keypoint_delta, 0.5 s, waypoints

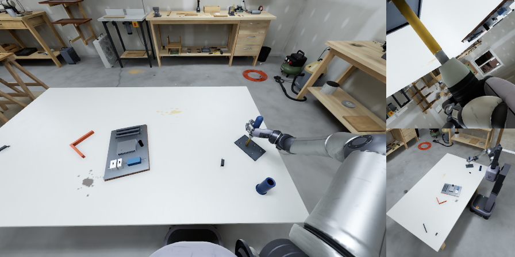R 301 505 464, -10 8 99, -98 15 -11, 0, tips 14 55 98, 17 60 105, 4 32 102, -10 43 100. Base. Head 0 50. Camera 1407, 0 76 65, 100 0 0

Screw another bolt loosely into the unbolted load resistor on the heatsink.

R476500532500500499500500499t500512493i499492498m500497499r499500500 B500500500
